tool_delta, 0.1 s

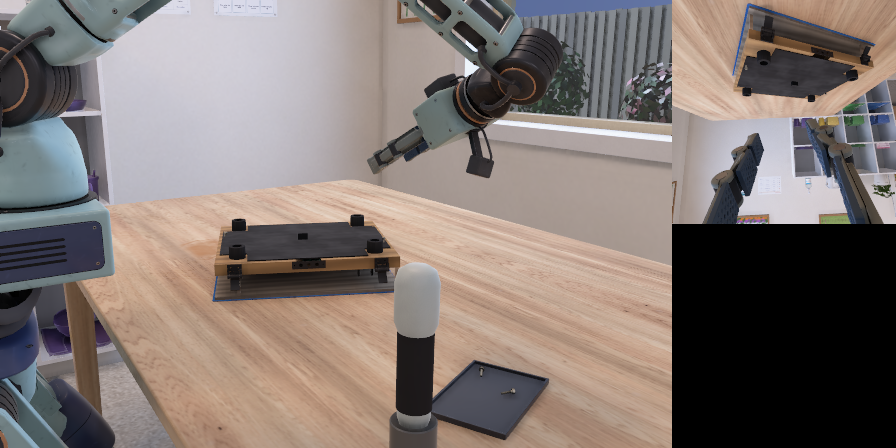R 90 134 990, -46 46 76, -78 19 -59, 56. Base. Camera 375, 0 24 97, 100 1 0

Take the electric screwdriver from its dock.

R504531460496512491500 B500500500
